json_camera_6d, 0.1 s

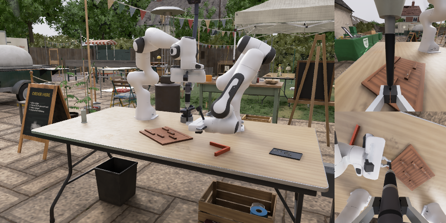R 119 -135 1469, 0 98 21, -98 -5 21, 30. L 127 71 1509, -89 -5 45, 45 -19 87, 1. Camera 511, 0 -98 -21
{"right": {"position": [0.119, -0.135, 1.469], "rotation": [-0.218, 0.205, -0.954, -0.976, -0.049, 0.212], "gripper": 0.030}, "left": {"position": [0.127, 0.071, 1.509], "rotation": [-0.039, -0.979, -0.198, 0.447, -0.194, 0.873], "gripper": 0.001}}

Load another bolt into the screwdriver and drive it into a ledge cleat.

{"right": {"position": [0.119, -0.134, 1.469], "rotation": [0.112, 0.205, -0.972, -0.994, 0.029, -0.108], "gripper": 0.000}, "left": {"position": [0.127, 0.070, 1.509], "rotation": [-0.038, -0.980, -0.197, 0.449, -0.193, 0.873], "gripper": 0.000}}
